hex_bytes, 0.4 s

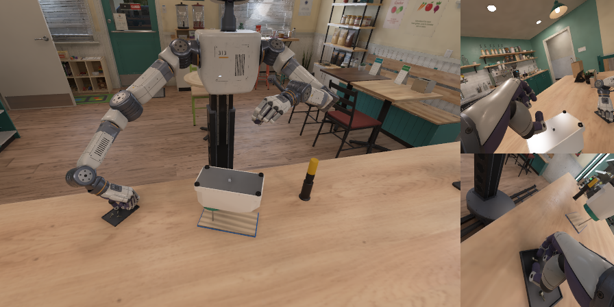R -395 687 643, -1 100 0, 94 1 33, 6, tips 17 32 107, 18 62 108, 6 43 74, -10 40 66, -21 39 60. L 83 322 677, -64 71 -30, 30 59 75, 13, tips 17 -27 106, 17 -67 107, 6 -43 74, -10 -40 66, -22 -39 60. Base. Camera 687, 1 55 84, 100 -2 0

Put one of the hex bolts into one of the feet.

8007D080A800800800FC380F82B7E68107DA7E68047FD7DA8007FF7DF7FD7FF7EB800800800800800800DDE800800800800800800800800800800800800800800800800800800
